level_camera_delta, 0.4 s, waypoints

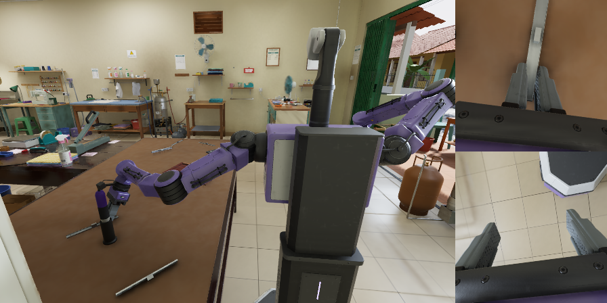R 664 405 1008, -5 90 -42, -99 0 11, 94. L -504 563 792, -36 86 -35, -69 0 72, 16. Base. Camera 581, 0 33 95, 100 0 0

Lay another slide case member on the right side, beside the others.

R500500500 L511500499500500500484 B500500500
